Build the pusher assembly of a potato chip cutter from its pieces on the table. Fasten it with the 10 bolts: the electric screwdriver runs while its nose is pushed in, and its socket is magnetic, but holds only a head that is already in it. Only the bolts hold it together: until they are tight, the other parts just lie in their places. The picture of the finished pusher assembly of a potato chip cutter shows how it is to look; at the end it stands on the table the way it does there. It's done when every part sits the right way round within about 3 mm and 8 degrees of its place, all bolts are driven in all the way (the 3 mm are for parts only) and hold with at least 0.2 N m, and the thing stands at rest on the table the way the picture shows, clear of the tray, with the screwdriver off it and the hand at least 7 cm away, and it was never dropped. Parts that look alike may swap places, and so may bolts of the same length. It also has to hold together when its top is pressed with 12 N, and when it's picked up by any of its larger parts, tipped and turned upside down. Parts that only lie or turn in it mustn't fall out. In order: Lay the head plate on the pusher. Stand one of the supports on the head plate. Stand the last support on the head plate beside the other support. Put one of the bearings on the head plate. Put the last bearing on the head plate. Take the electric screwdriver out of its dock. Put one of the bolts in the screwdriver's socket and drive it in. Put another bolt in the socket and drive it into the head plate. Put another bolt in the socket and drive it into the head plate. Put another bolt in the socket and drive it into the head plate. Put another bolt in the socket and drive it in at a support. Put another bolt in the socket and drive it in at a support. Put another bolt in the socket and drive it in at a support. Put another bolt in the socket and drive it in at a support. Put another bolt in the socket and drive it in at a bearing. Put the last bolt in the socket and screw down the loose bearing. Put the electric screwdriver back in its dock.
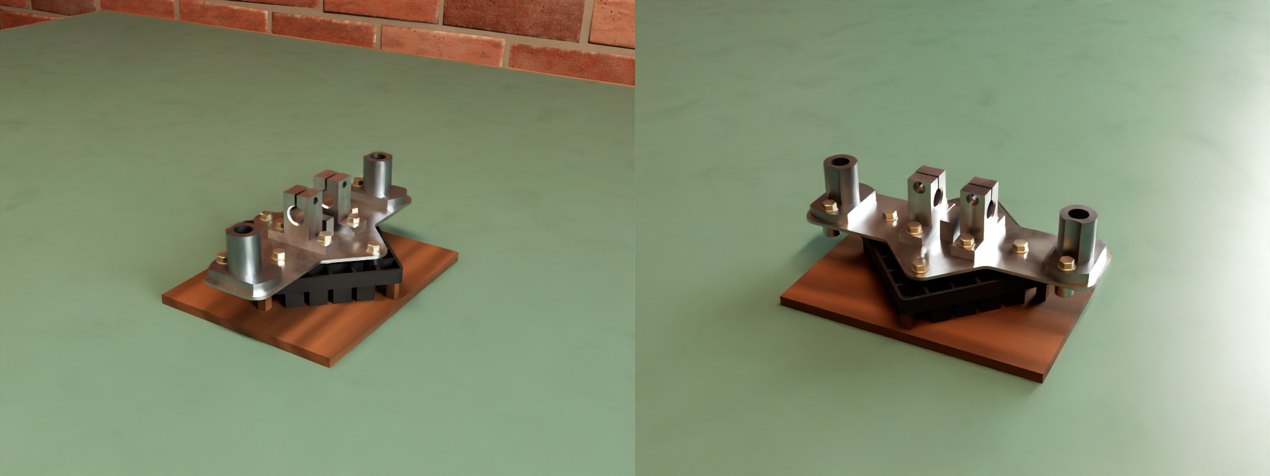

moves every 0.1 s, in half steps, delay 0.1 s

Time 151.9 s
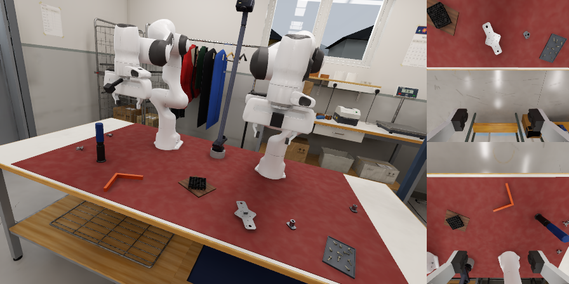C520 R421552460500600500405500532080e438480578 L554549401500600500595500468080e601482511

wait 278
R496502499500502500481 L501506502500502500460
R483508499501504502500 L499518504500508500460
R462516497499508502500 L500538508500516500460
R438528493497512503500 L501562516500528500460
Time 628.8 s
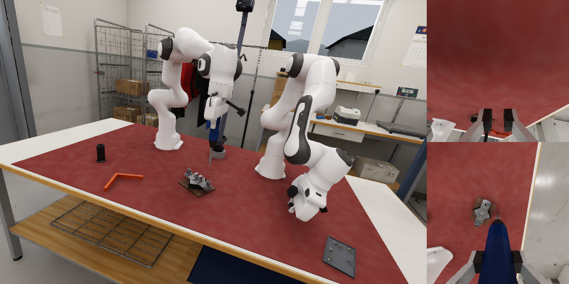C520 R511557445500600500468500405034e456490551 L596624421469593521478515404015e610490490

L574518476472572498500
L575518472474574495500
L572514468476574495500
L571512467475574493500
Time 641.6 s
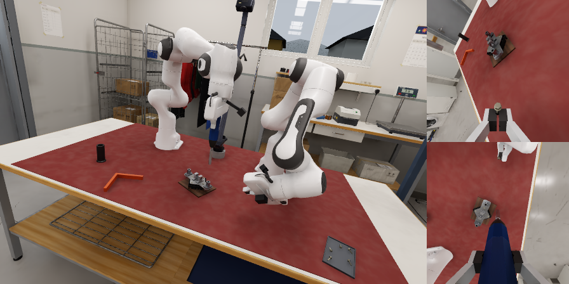C520 R511557445500600500468500405034e456490551 L549615429427552544567567532002e611497480

L421494529568470490500
L421496527568474490500
R500500500 L419496528568478490500
R500506500 L422498527560484491500
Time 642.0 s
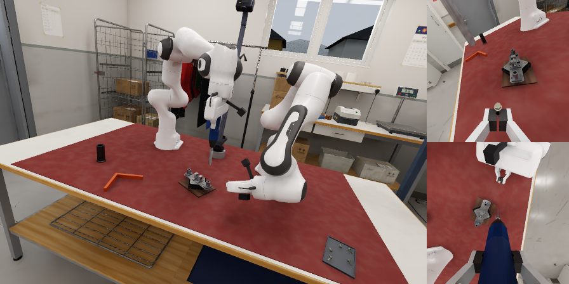C520 R511557445500600500468500405034e456490551 L530614436419530549557529577002e607502475

R499514498 L427498530546488493500
R498522499 L436500531532492497500
R498528499 L446500530516496499500
R498526499499500498500 L461500522
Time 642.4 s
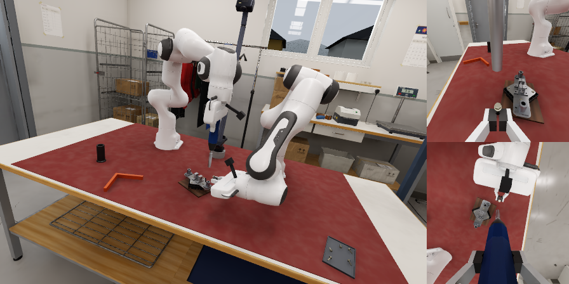C520 R511561445499600501468500405034e456491550 L515614442416518551552500586002e603507470

R498518501 L473500516500500500500
R498508501 L486500508
hold
R500498500
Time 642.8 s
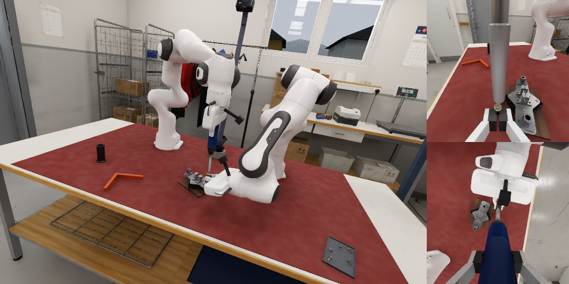C520 R511565445500600500468500405034e456491550 L510614445416517551552500586002e601507470

hold
hold
hold
hold
R500498500
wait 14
R500500500
R498506501
R498510501
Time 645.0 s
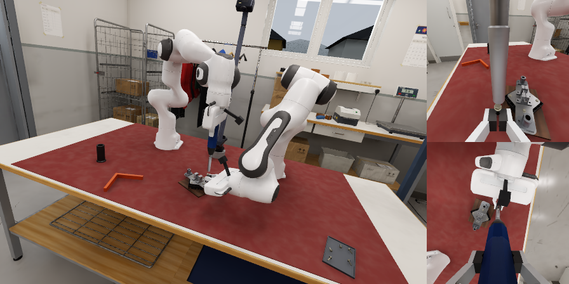C520 R511565445500600500468500405034e456491550 L510614445416517551552500586002e601507470

R498514499
R498512499
R498512501
R500508500
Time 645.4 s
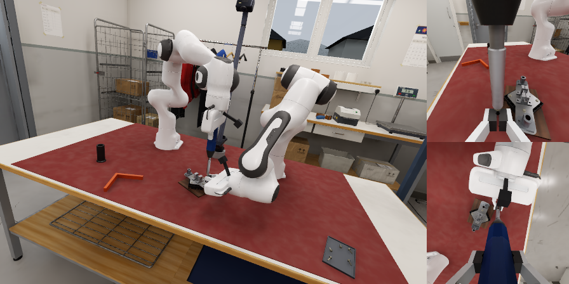C520 R510568445500600500468500405034e456491549 L510614445416517551552500586002e601507470

R501510502
R501512502
R501512502
R500510500
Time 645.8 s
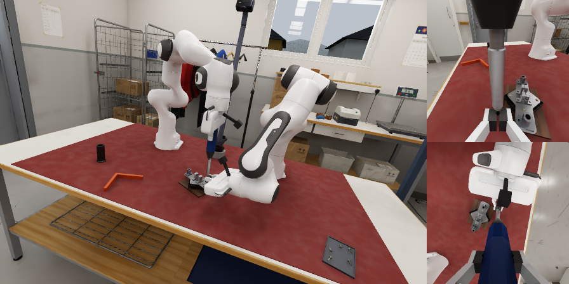C520 R510569445500600500468500405034e456491549 L510614445416518551552500586002e601507470

R500506500
R500502500 L500496500
R501498502
hold
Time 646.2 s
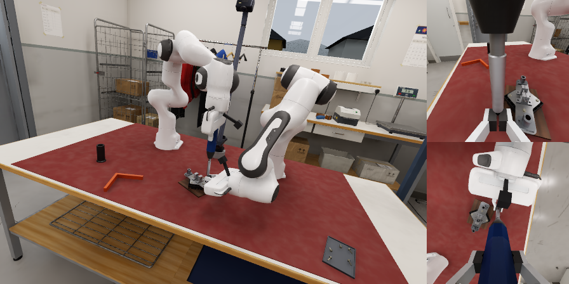C520 R510569445500600500468500405034e456491549 L510614445416518551552500586002e601507470

hold
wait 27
L500500500500500500514
L500500500500500500512
hold
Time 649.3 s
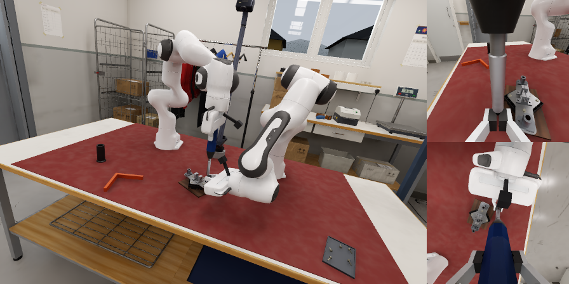C520 R510569445501600500468500405034e456491549 L510614445416518551552500586002e601507470

hold
hold
hold
hold
R498496501
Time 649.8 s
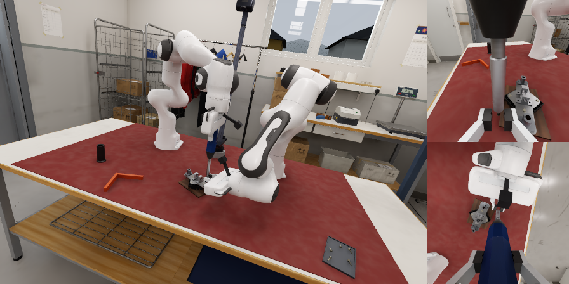C520 R510570445500600500468500405034e456491549 L510614445416518551552500586014e601507470

R495496504 L504500499
R489496512 L512500497
R484496523500504500500 L522502498
R483498542498510501500 L534508509499502498500
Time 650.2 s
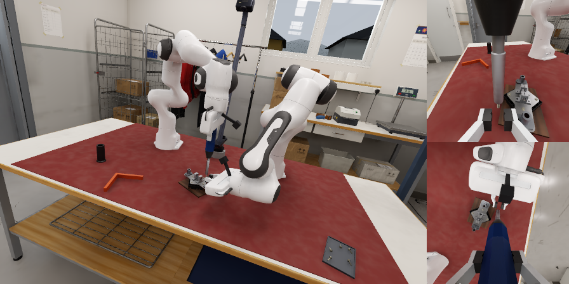C520 R509570447500600500468500405034e455491550 L512614445416518551552500586014e601507470

R485506563500516500500 L538516524499504498492
R486510581500520500500 L533522540498506499500
R485512592500522500500 L519528551499506496500
R484512596500520500500 L497530553499506496500
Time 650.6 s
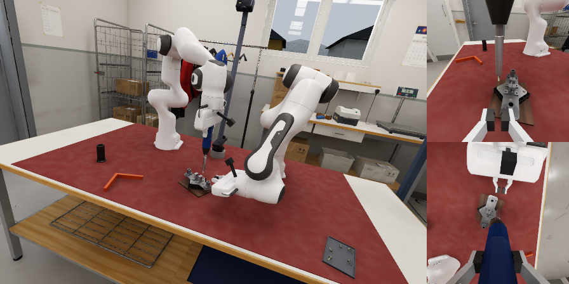C520 R505572461501600499456500410034e451485560 L519618451417519553554500584003e603506471

R484518588502516501500 L481530547
R487524569502512501500 L473526535
R491530546502508499500 L475520522
R495538524502504499500 L484512511
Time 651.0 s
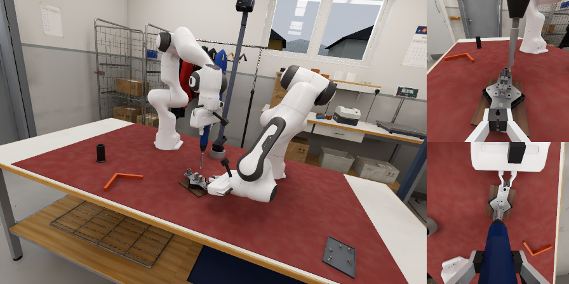C520 R502576478500600499446500416034e447481574 L515624460419520555556500583003e600508470

R498542509 L493506504
R501542502
R500534500
R498524501
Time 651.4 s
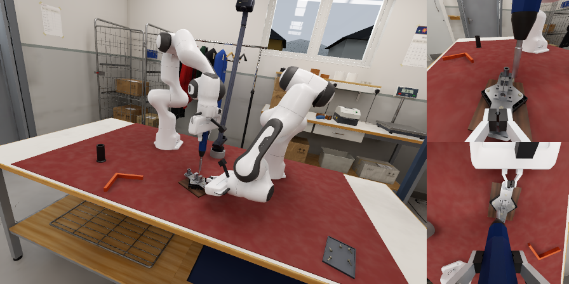C520 R502585480501600500445500417034e448481573 L513625461419520555556500583003e599509469

R498512501
R500504500 L500500500
hold
hold
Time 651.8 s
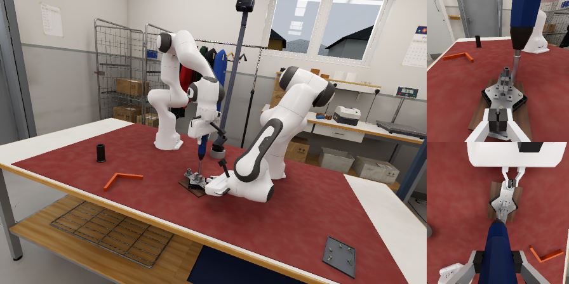C520 R501588480501600500445500417034e448482571 L513625461419521555556500583003e599509469

hold
hold
hold
hold
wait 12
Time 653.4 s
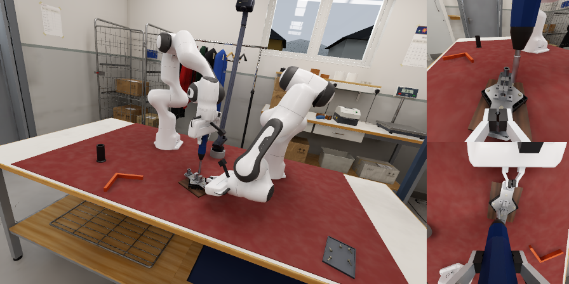C520 R502588480501600500445500417034e448482571 L513625461419521555556500583003e599509469

hold
hold
hold
hold
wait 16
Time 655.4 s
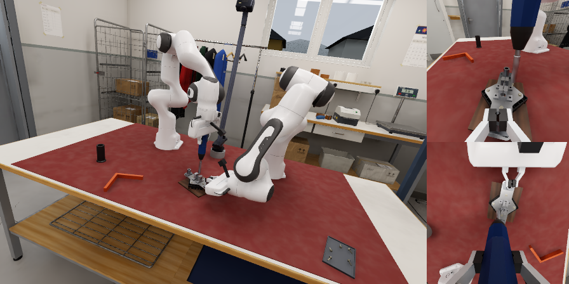C520 R502588480501600500445500417034e448482571 L513625461419521555556500583003e599509469

hold
R498498499 L500502500
R495500497 L500504500
R495502497 L500506500
R495504497 L500508500
R498506499 L500506500
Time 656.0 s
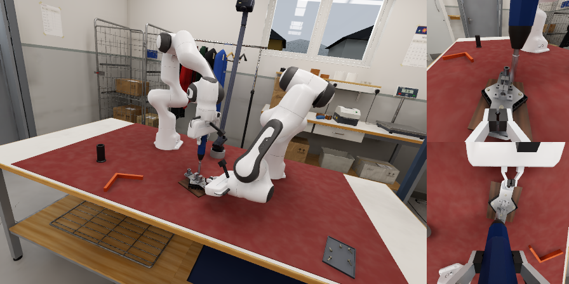C520 R501589479501600500445500417034e448482571 L513626461419521555556500583003e599510468

R498508501 L500504500
R500506500 L499504498
R500504500 L500504500
L500504500
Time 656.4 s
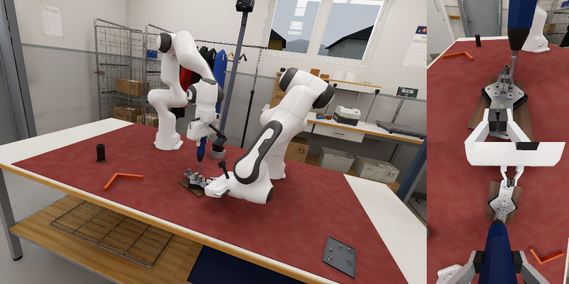C520 R500591479501600500445500417034e449482570 L513627461419520555556500583003e599510467

hold
hold
hold
hold
R500498500
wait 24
R500500500
R500502500
R500504500
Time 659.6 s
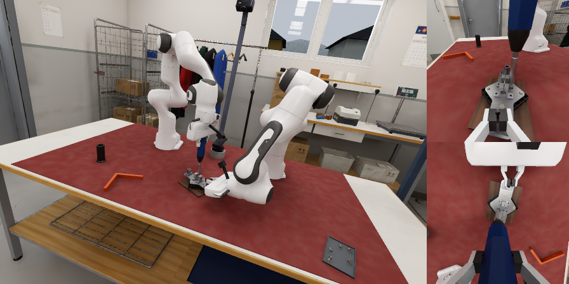C520 R500591479501600500445500417034e449482569 L513627461419520555556500583003e599511467

R501502498
hold
R498500501
R499500502
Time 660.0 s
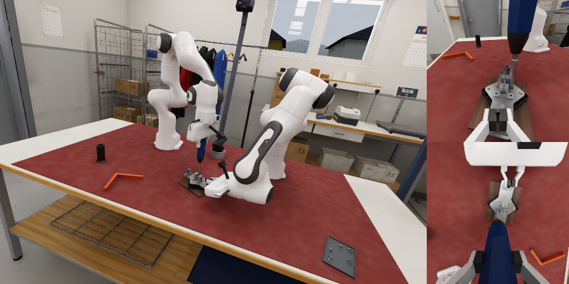C520 R501592479501600500445500417034e449482568 L513627461419520555556500583003e599511467

R500502500
R502504499
R500510500
R498512501
